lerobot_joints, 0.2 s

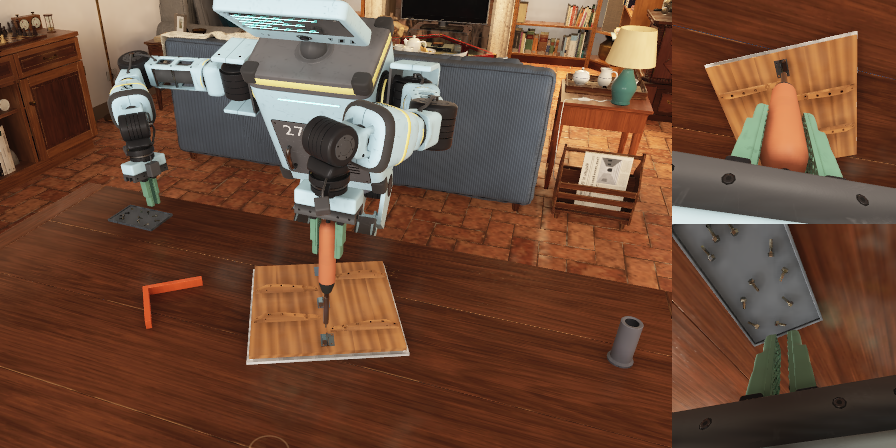R joints 105 92 -91 130 -95 71 142, 349 -391 64, 5 14 -99, -97 24 -2, 9. L joints 129 24 -88 50 -86 99 27, 666 242 235, 0 -2 -100, 0 -100 2, 32. Torso joints 371. Base. Camera 1484 552 784, -82 -29 -50, -34 94 1
{"right_j1.pos": 105.2, "right_j2.pos": 92.4, "right_j3.pos": -90.7, "right_j4.pos": 130.3, "right_j5.pos": -95.1, "right_j6.pos": 71.2, "right_j7.pos": 141.7, "right_grip.pos": 8, "left_j1.pos": 128.5, "left_j2.pos": 23.6, "left_j3.pos": -88.2, "left_j4.pos": 50.3, "left_j5.pos": -85.8, "left_j6.pos": 99.0, "left_j7.pos": 27.4, "left_grip.pos": 29, "t1.pos": 371.4, "forward.pos": 0.0, "left.pos": 0.0, "turn_left.pos": 0.0}

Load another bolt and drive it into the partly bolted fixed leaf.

{"right_j1.pos": 103.6, "right_j2.pos": 94.4, "right_j3.pos": -90.1, "right_j4.pos": 130.6, "right_j5.pos": -98.1, "right_j6.pos": 73.0, "right_j7.pos": 158.1, "right_grip.pos": 9, "left_j1.pos": 127.7, "left_j2.pos": 23.1, "left_j3.pos": -88.8, "left_j4.pos": 48.3, "left_j5.pos": -86.8, "left_j6.pos": 98.1, "left_j7.pos": 25.6, "left_grip.pos": 0, "t1.pos": 371.5, "forward.pos": 0.0, "left.pos": 0.1, "turn_left.pos": 0.0}
